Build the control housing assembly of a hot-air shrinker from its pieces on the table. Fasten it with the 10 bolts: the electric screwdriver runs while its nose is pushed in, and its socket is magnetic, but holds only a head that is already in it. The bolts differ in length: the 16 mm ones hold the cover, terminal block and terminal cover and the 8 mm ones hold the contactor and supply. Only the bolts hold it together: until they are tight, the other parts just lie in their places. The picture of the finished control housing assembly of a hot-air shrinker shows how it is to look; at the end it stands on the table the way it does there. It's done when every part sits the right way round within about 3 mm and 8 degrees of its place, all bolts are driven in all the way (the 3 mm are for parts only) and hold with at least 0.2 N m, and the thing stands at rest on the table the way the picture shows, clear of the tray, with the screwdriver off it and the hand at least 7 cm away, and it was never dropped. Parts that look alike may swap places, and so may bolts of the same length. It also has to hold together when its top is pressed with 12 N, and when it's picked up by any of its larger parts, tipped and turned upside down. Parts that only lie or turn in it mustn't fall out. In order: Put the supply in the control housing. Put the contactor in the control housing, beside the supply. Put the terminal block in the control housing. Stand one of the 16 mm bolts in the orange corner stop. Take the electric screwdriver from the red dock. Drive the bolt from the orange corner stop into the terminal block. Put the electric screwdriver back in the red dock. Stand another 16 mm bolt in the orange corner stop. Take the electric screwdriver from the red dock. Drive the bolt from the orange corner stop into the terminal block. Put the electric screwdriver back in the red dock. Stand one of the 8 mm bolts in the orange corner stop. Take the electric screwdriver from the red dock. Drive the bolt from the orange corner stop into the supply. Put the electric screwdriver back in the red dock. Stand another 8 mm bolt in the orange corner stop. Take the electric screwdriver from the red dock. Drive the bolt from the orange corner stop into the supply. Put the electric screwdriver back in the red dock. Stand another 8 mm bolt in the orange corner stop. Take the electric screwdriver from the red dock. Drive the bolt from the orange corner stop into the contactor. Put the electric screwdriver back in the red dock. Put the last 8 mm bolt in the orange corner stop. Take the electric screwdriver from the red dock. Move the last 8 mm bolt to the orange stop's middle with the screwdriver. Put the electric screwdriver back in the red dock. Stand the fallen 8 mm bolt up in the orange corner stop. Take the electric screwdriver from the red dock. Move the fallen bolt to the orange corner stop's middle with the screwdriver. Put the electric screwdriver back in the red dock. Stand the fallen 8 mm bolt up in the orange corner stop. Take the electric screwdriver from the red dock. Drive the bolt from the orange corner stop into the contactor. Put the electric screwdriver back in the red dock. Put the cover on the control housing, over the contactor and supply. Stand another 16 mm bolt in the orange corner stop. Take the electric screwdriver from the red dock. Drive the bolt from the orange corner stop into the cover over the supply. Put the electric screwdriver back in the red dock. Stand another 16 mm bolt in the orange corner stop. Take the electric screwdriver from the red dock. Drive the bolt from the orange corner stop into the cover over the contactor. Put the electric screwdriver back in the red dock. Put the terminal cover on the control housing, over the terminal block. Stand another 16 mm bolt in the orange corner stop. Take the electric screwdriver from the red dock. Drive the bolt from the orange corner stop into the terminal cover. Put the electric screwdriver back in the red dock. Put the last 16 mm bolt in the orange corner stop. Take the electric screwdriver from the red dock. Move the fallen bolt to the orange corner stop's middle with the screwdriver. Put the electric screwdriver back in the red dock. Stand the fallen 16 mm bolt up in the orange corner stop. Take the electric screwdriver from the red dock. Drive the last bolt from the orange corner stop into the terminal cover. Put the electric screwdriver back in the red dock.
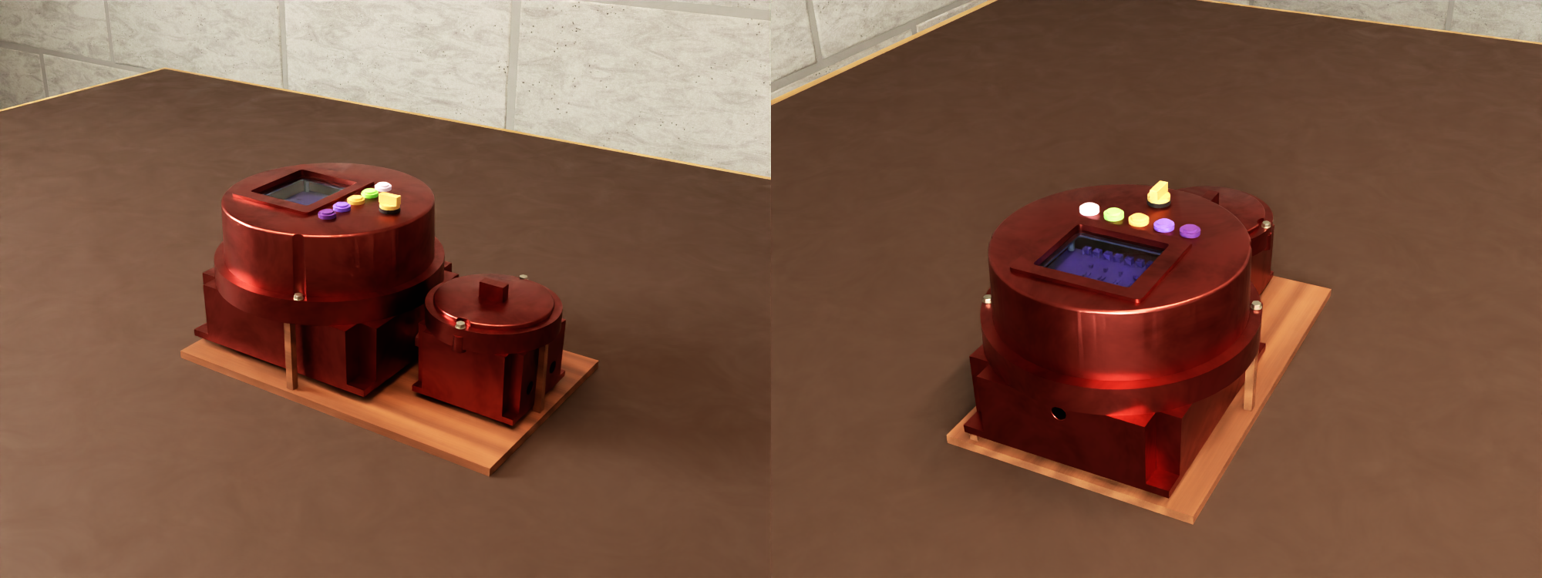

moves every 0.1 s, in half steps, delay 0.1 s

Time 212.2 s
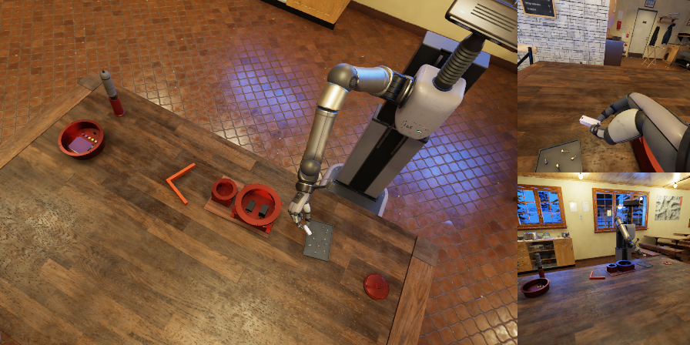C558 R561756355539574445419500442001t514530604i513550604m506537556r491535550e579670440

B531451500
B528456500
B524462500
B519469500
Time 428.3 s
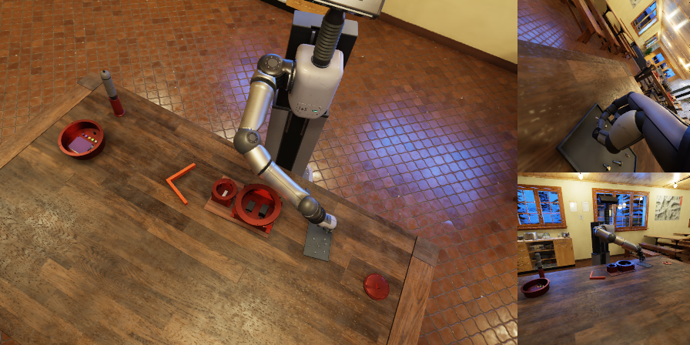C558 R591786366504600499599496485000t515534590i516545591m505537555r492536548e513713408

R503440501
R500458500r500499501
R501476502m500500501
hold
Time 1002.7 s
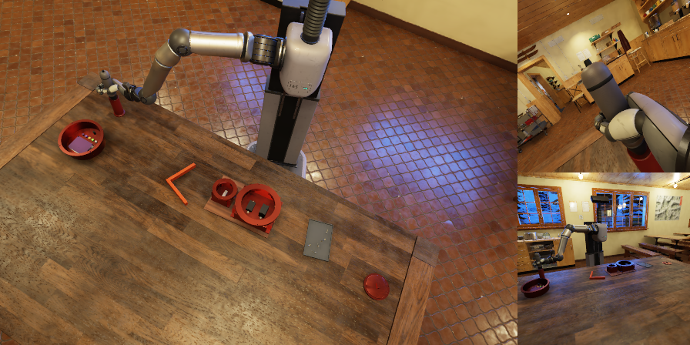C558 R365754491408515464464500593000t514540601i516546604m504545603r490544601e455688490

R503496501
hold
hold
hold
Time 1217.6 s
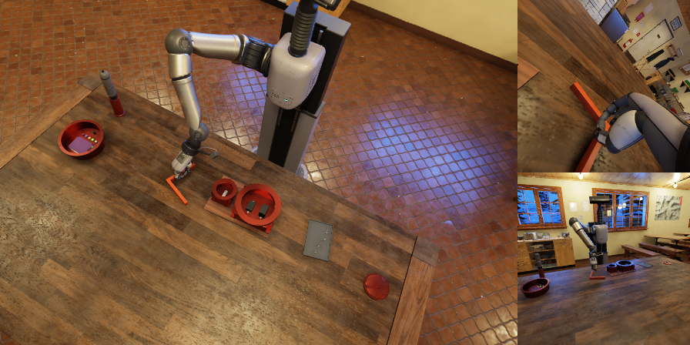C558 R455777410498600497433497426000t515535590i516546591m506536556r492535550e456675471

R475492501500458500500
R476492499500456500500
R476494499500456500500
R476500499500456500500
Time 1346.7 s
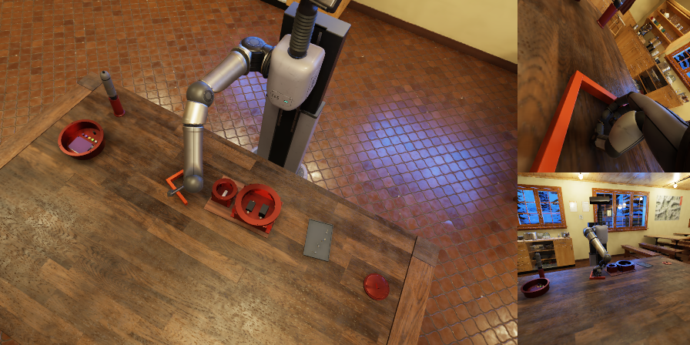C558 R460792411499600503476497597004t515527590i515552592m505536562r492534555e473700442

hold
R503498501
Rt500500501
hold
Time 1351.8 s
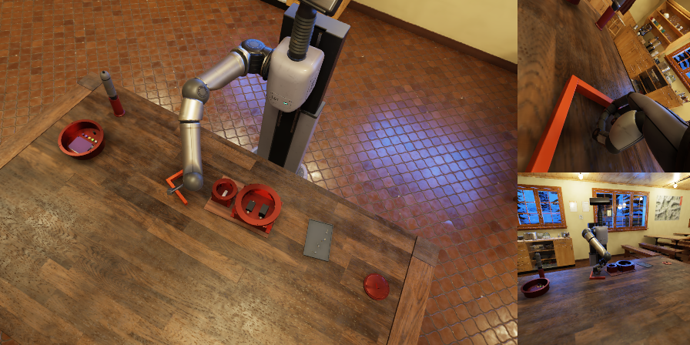C558 R460788411499600503476497597000t515534590i516545591m506537555r492536548e469700446

R501488502
Rr500500501
hold
hold
hold
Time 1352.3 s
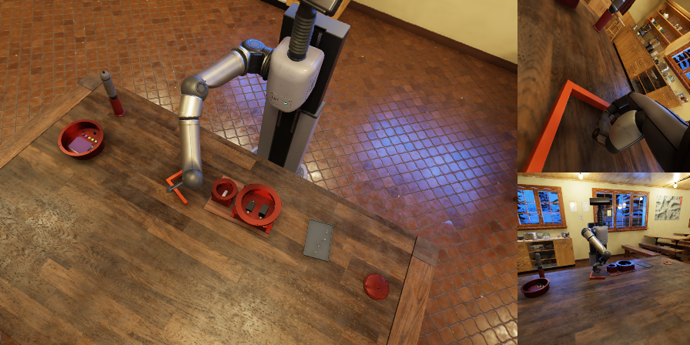C558 R460785411499600503476497597000t515534590i516545591m506537556r492535550e468698446

Rm500500501
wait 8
Rt500501500
hold
hold
Rt500502499
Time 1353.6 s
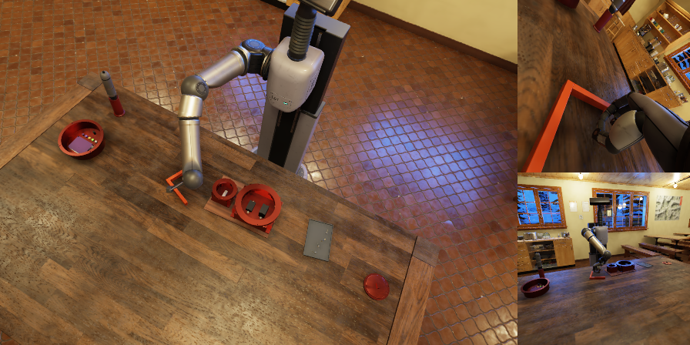C558 R460785411499600503476497597000t515533590i516545591m506537556r492535550e468698446

hold
hold
hold
hold
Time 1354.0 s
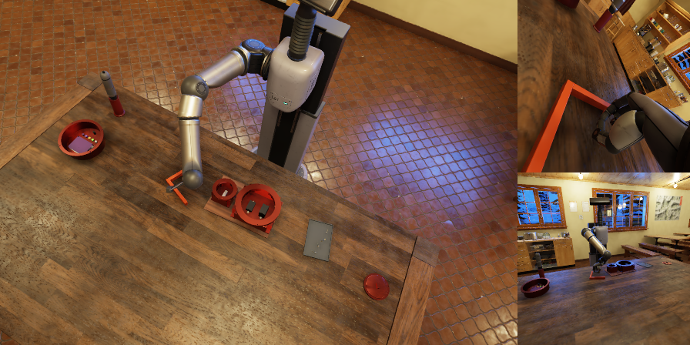C558 R460785411499600503476497597000t515534590i516545591m506537556r492535550e468698446

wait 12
R502496499500498500500
R500494500500492500500
R498492501500484500500
R497490502500476500500
R496486500500468500500
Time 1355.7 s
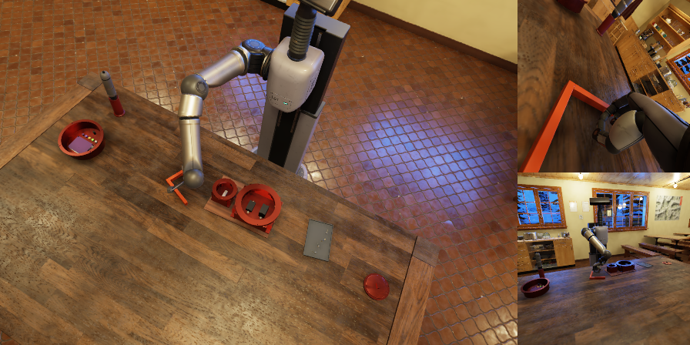C558 R459784411499600504470496595000t515534590i516545591m506537556r492535550e468697447

R494482499498462501500
R496482500500458500500
R494482499500458500500
R493484500501456502500
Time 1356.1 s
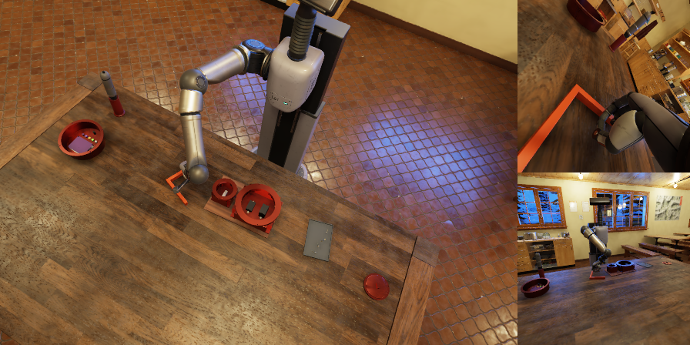C558 R458781411499600503448497586000t515534590i516545591m506537556r492535550e468693448

R493486500500456500500
R493488500500456500500
R494488501500456500500
R493488500498456501500
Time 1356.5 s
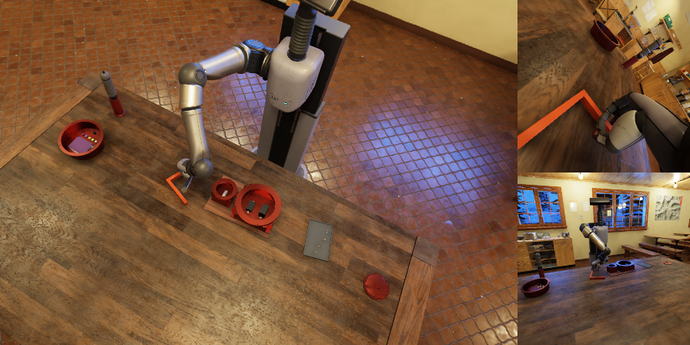C558 R456779411498600503427497568000t515534590i516545591m506537556r492535550e467688450

R493490500498456501500
R493492500500458500500
R493492500500456500500
R493492500500456500500
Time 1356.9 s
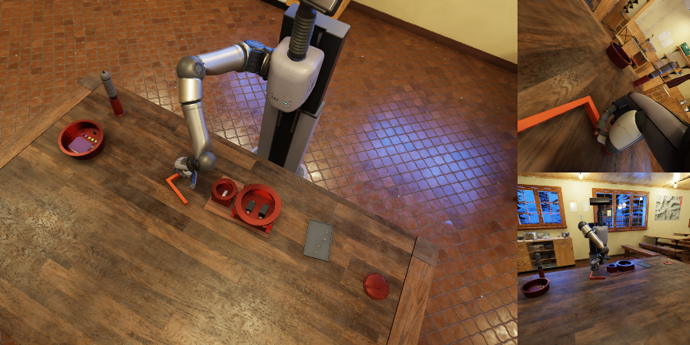C558 R455778411497600502411497546000t515534590i516545591m506537556r492535550e466684453

R493492500500456500500
R494494501500456500500
R494494499500456500500
R493494500500456500500
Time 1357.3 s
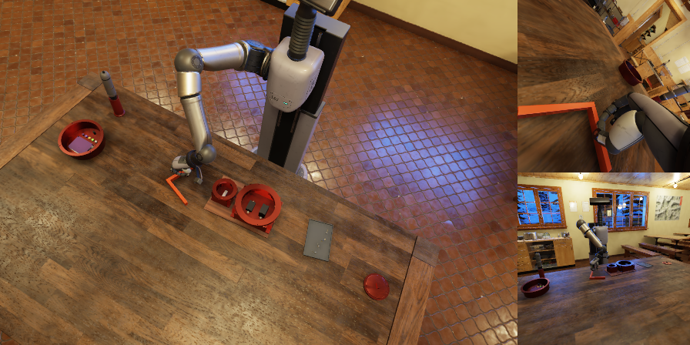C558 R453777411497600501402497520000t515534590i516545591m506537556r492535550e464680456

R492494498498458501500
R493494500498458501500
R493494500500456500500
R493494500500456500500
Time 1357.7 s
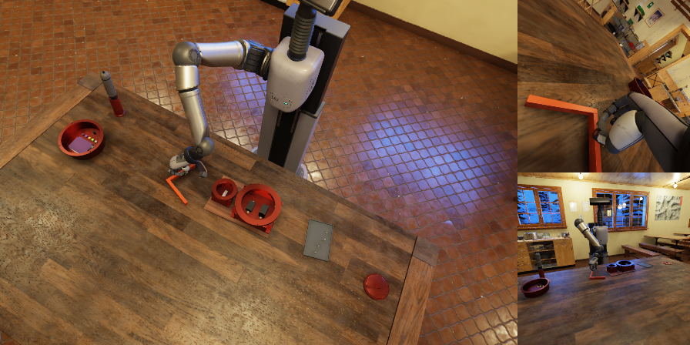C558 R452776411497600500400497493000t515534590i516545591m506537556r492535550e462677461

R493494500500456500500
R493494500500456500500
R493494500500456500500
R494496499500456500500
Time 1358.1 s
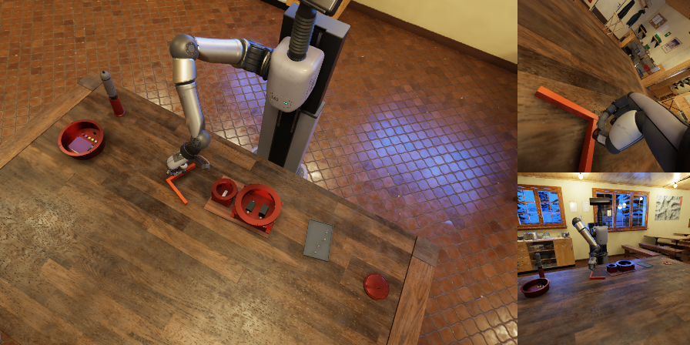C558 R450775411497600499406497466000t515534590i516545591m506537556r492535550e460675466

R493496500498456501500
R493498500498456501500
R493496500500456500500
R496498500500456500500
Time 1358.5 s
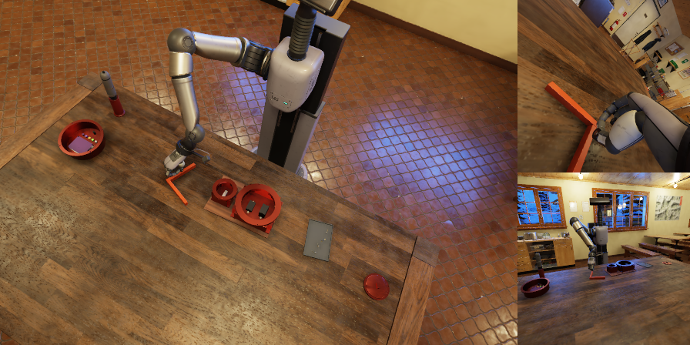C558 R448775411497600498419496441000t515534590i516545591m506537556r492535550e458674472

R494498499500456500500
R493500500500456500500
R491500501500456500500
R493500500500456500500
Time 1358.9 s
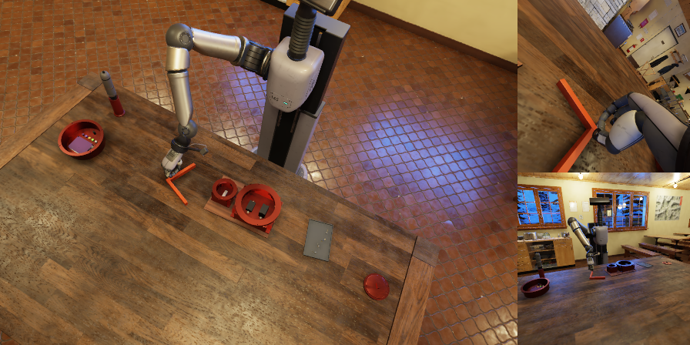C558 R447775411498600497438497421000t515534590i516545591m506537556r492535550e456674477

R492502498500458500500i501497498
R492504498500458500500
R492506498500456500500
R493506500500456500500
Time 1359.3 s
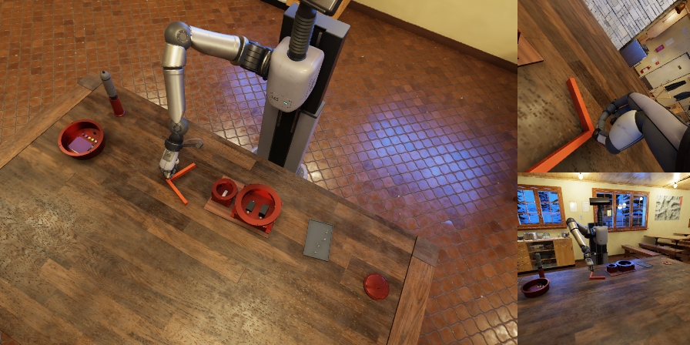C558 R445776410499600497461497408000t515534590i516544591m506537556r492535550e454675480

R493506500500458500500
R494510499500464500500
R497516499500472500500
R498524501500482500500
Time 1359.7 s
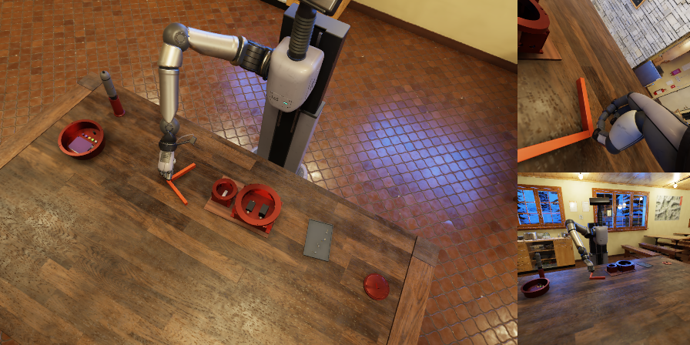C558 R443777410500600497486497401000t515534590i516544591m506537556r492535550e452678483

R500530500t501502500
R500528500
hold
hold
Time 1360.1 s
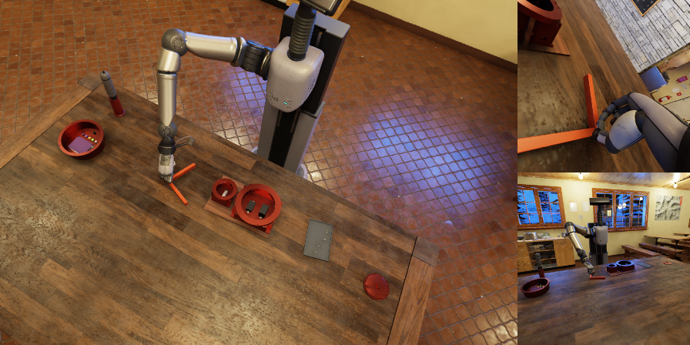C558 R443783410500600497491497400000t515534590i516544591m506537556r492535550e450683483

hold
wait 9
Rt500502499
hold
hold
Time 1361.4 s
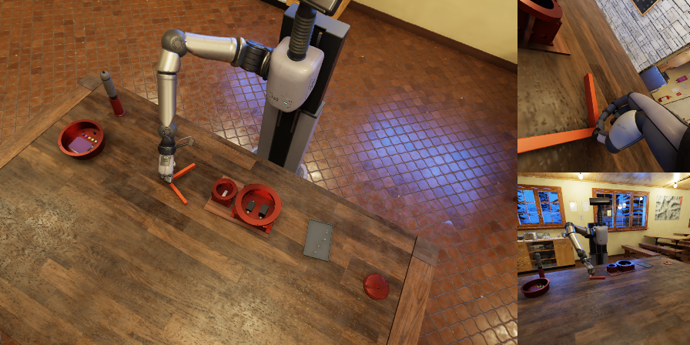C558 R443783410500600497491497400000t515534590i516544591m506537556r492535550e450684483

Ri500498499
hold
hold
hold
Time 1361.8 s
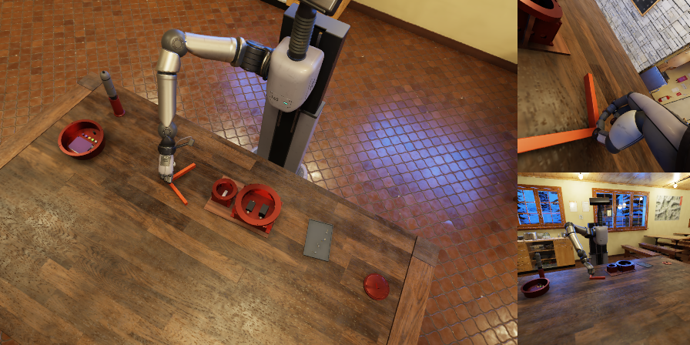C558 R443783410500600497491497400000t515534590i516544591m506537556r492535550e450684483

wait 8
R503500501
R500506500
R500508500
R500510500
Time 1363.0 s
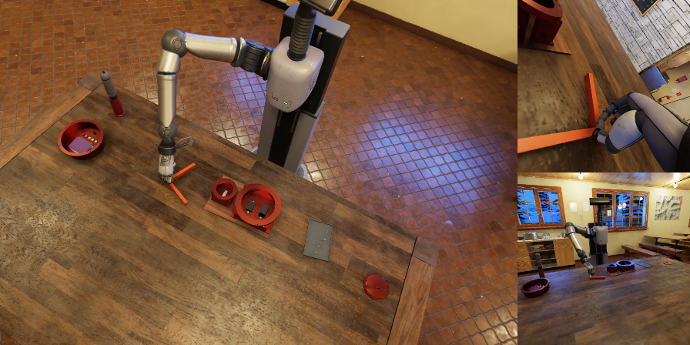C558 R443784410500600497491497400000t515534590i516544591m506537556r492535550e450684483

R502510499500498500500
R502510499
R502510499
R501508502
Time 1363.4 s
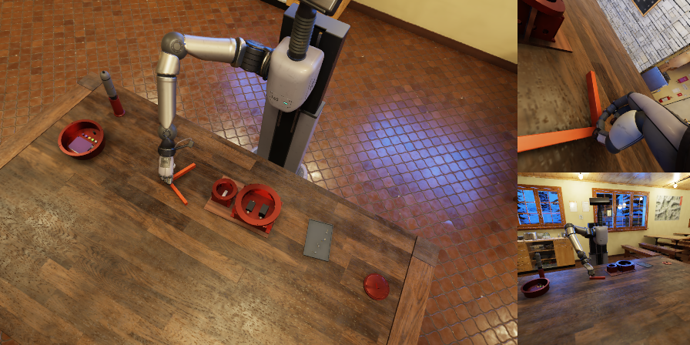C558 R443786410500600497492497400000t515534590i516544591m506537556r492535550e449686483

R501506502
R503506501
R502506499
R502506499
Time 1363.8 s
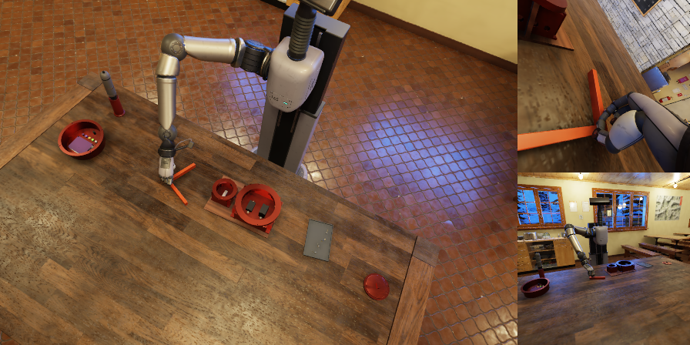C558 R442787410500600497492497400000t515534590i516544591m506537556r492535550e449688483

R502498499
hold
hold
hold
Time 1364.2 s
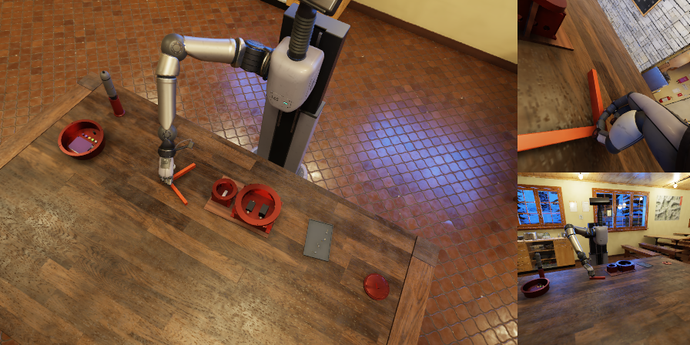C558 R442787410500600497492497400000t515534590i516544591m506537556r492535550e449688482

hold
hold
hold
hold
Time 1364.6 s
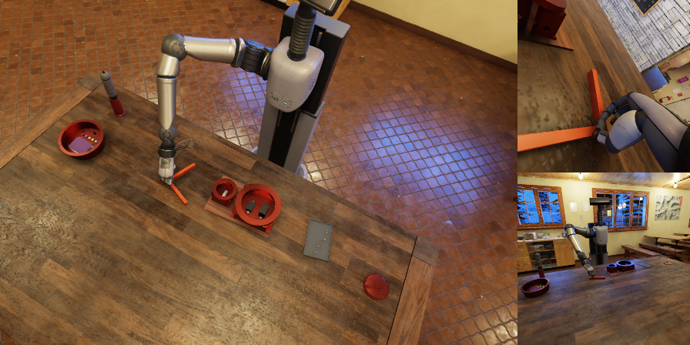C558 R442787410500600497492497400000t515534590i516544591m506537556r492535550e449688482

hold
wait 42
Rt500501500i500499499
Rt500501500i500499500
Rt500498500i500501500
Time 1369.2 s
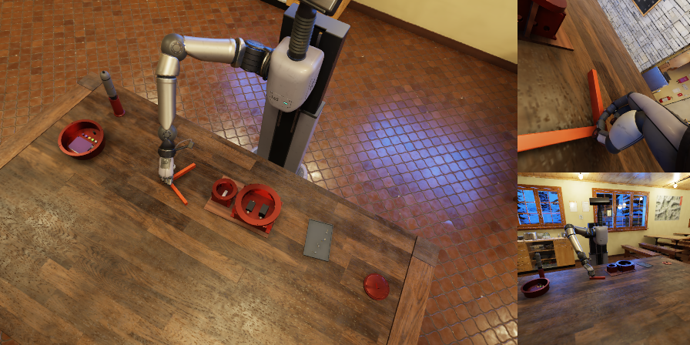C558 R442787410500600497492497400000t515534590i516545591m506537556r492535550e449688482

Ri500502500
hold
Ri500501500
hold
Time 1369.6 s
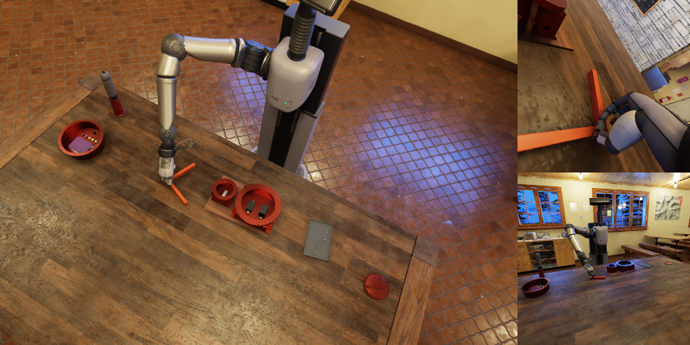C558 R442787410500600497492497400000t515532590i516546591m506537556r492535550e449688482

R503498501
hold
hold
R503498501
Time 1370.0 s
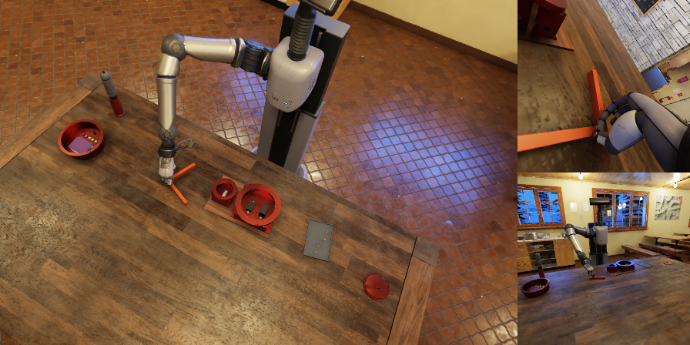C558 R443787410500600497492497400000t515532590i516546591m506537556r492535550e449688482

R504498500
Ri500501500m500500501r500500501
R504498500m500499503r500499503
R504498500m500499504r500499504
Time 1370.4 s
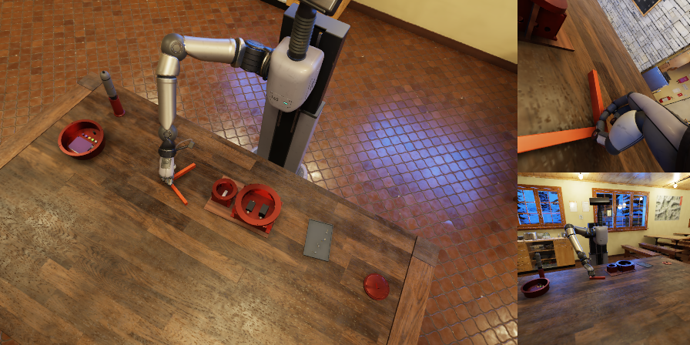C558 R443787410500600497492497400000t515532590i516547591m506537557r492535550e449688482

Rm500500504r500499504
Rt499500500
R503498501i499500500m500500502r500500502
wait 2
Rt500503500i500497500
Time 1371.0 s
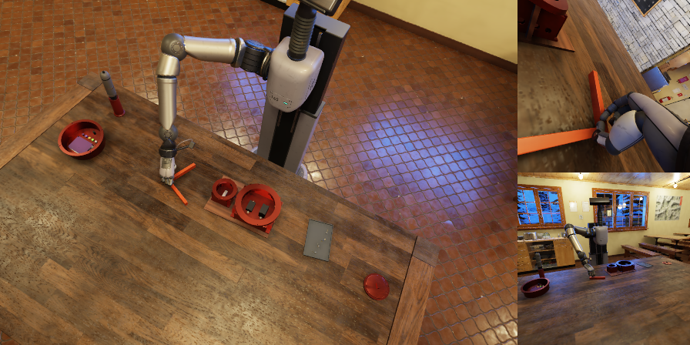C558 R443787410500600497492497400000t514532590i515547591m506536562r492534555e449687482

Rt500504500i500496500
Ri500496500
Rt501500500i500499500
Rt501502499i501497499m500500498r500500498
hold
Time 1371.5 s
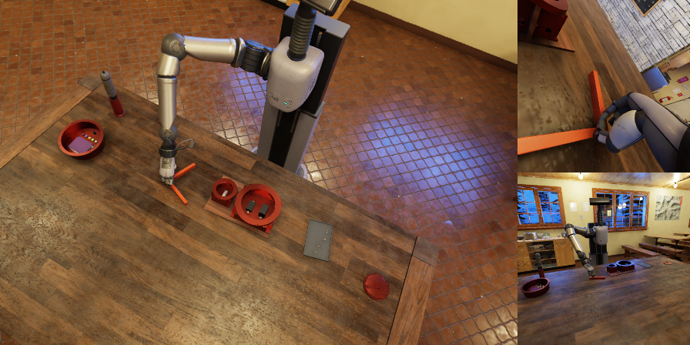C558 R443787410500600497492497400000t514534591i516545592m506536562r492534555e449687482

Rr500500498
Rt500501499i500499499
Rt500499500i500502500m500500501r500500501
Rt500497500i499504500m499500502r500500502
Rt500497500
hold
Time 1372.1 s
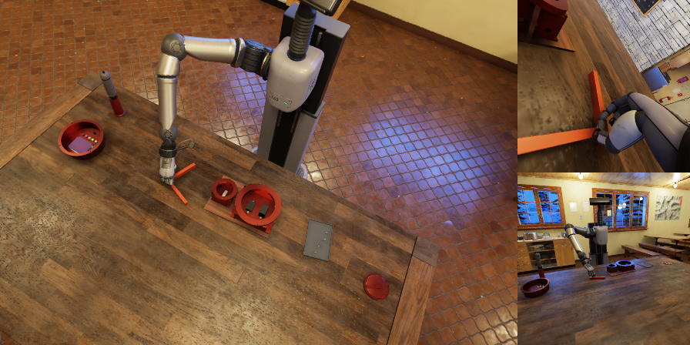C558 R443787410500600497492497400000t515533590i516546592m505536561r492534555e449687482

Rt500497500i500503500
hold
Ri500502500
hold
Rt500498500i499502500
hold
R503498501
R503492501
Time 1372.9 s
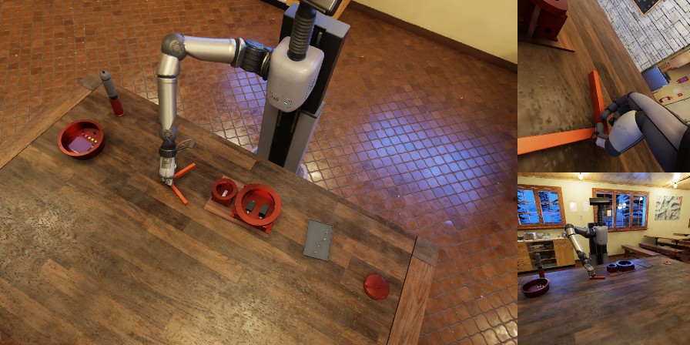C558 R443787410500600497492497400003t515528590i515551592m505536562r492534555e449687482

R503486501
R502478499
R499474498
R496472500
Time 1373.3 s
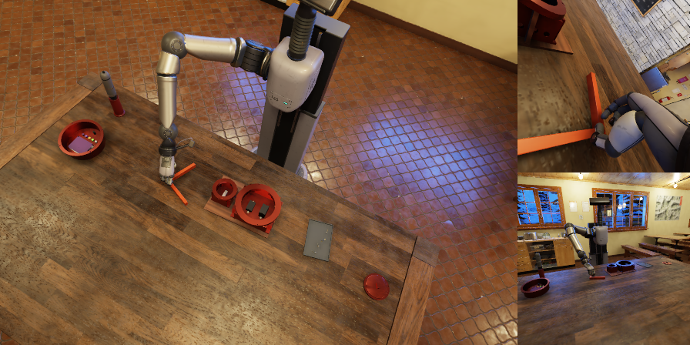C558 R443784410500600497492497400003t515528590i515551592m505536562r492534555e449686483

R494472501
hold
R498490501
hold
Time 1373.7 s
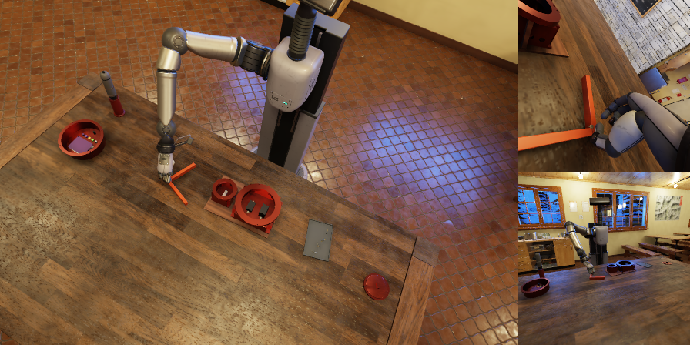C558 R442780410500600497492497400003t515528590i515551592m505536562r492534555e450682483

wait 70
Rt500499502i500501502m500500501
Rt500493508i499509509m500501510r500499505
Rt500481513i498522513m499508527r499500521
Rt500472512i501531510m498532539r498522542
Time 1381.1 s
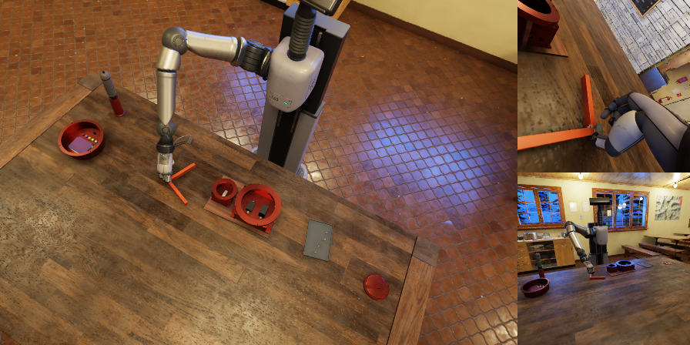C558 R442780410500600497492497400006t515526593i515554595m505536565r492534556e451682483

Rt500470506i503527503m498550532r498552541
Rt499479500i504516499m499545516r499552525
Rt498489498m501523502r500532507
Rm501510500r500513498
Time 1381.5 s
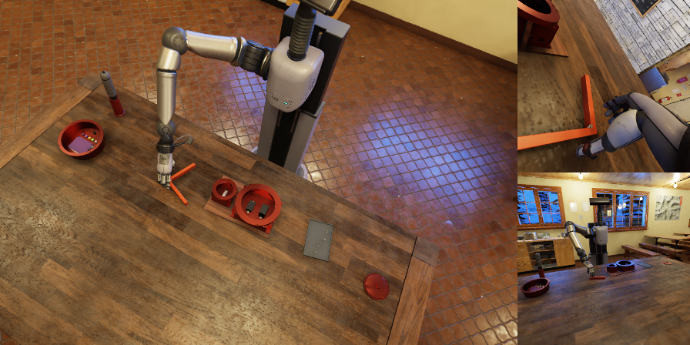C558 R442780410500600497492497400077t514494604i516587605m503580606r490575604e451682483

Rm500504500r500507499
Rm500503500
hold
hold
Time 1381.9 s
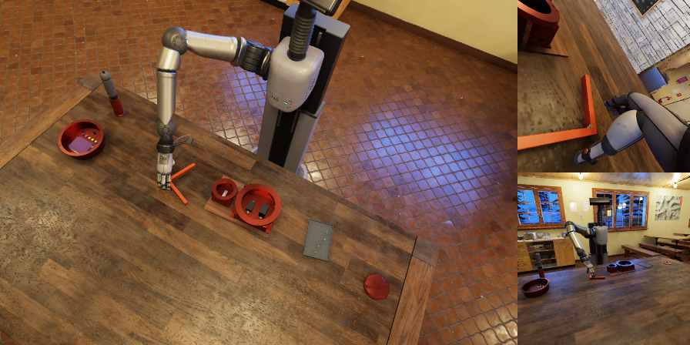C558 R442780410500600497492497400081t513490603i517589604m503590605r490590603e451682483

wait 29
R502496503499496498500
R500494507499492498500m500499500
R498490515500484496500
R495486522502476492500i500499500r500499500
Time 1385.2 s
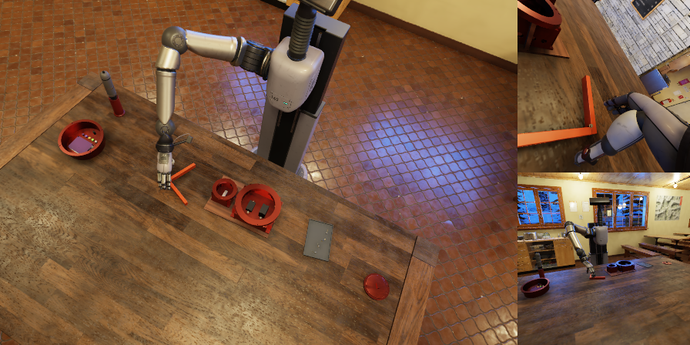C558 R442780411501600496495497400081t513490603i517589604m503589605r490590603e450682484

R494480528502468487500
R493476530502464485500t500501501m500499500
R492476536502460485500
R493476537503458486500i500499501m500499500r500499500
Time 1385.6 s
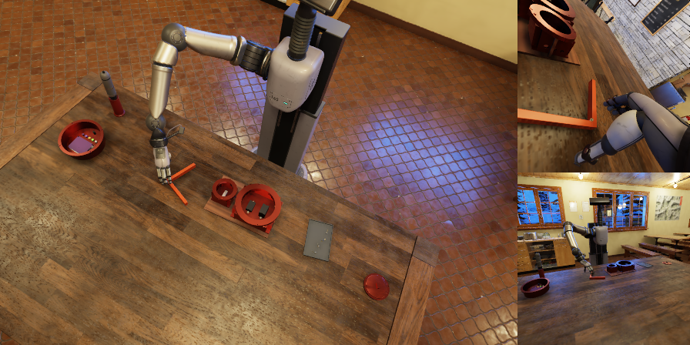C558 R441777416509600498514497401081t512490603i517588604m503589605r490589603e449682488

R494478539505458485500
R495478541506460487500t500501501m500499500
R496480543508460486500
R499480543508460486500m500499500r500499500
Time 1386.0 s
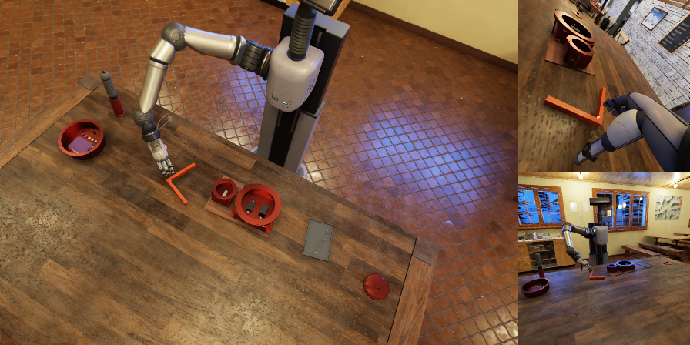C558 R440773423517598504539497408081t513491604i517587605m503588605r490588603e449683490

R500482542508458486500m500499500
R500484542509458488500t500501500i500499500m500499500
R499486543511458488500t500504501i500497501m500499500
R500486545513460490500t500509502i500495501m500497500r500499500
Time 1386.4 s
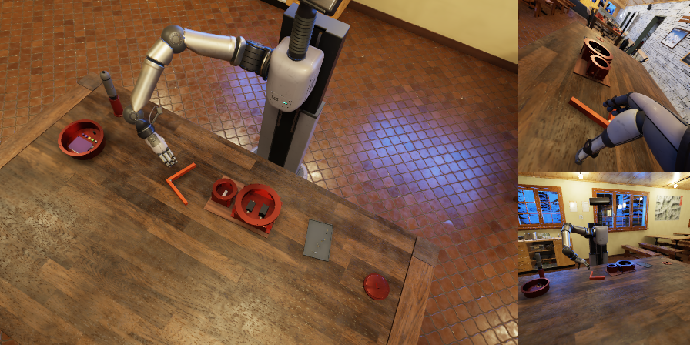C558 R440770431523596514561497421081t513492604i517586605m503587605r490587603e448685489

R501486544513460490500t500512503i500493502m500496501
R503488543513460490500t500509502i500495501
R503490543513458490500t500495499i500503499m500501500
R500492542514458492500m500501500r500499500
